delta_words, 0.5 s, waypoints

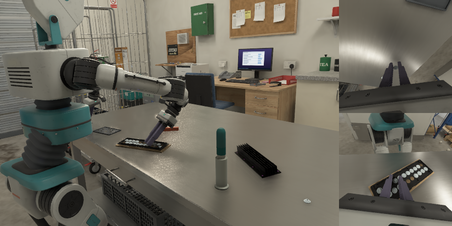R -127 441 1190, -65 71 -28, -40 0 92, 22. L -575 442 1673, -39 91 13, -32 0 -95, 18. Base. Camera 472, -1 25 97, 100 6 0

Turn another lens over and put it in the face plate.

R right 0 L right 1 down 5 near 2 tipaway 6 cw 2 tipleft 17 close 5 B500500500
